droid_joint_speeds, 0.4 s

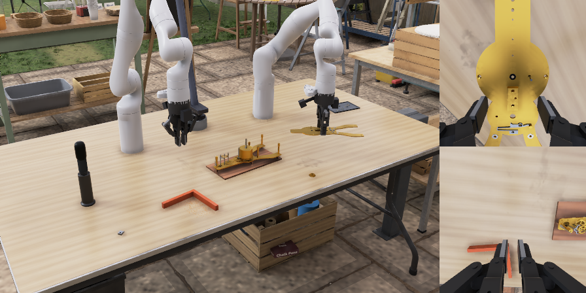R joints 23 16 19 116 -8 49 4, 410 -280 173, 0 1 -100, -7 100 1, 14. L joints -27 41 -49 105 39 51 82, 497 288 113, 2 -1 -100, -84 54 -3, 68. Camera 1775 -953 876, -77 47 -44, 52 85 -1

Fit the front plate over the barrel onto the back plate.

[-0.16, -0.02, 0.03, 0.01, 0.00, 0.01, 0.20, 0.84, 0.66, -0.04, 0.16, -0.23, -0.19, 0.14, -0.79, 0.32]
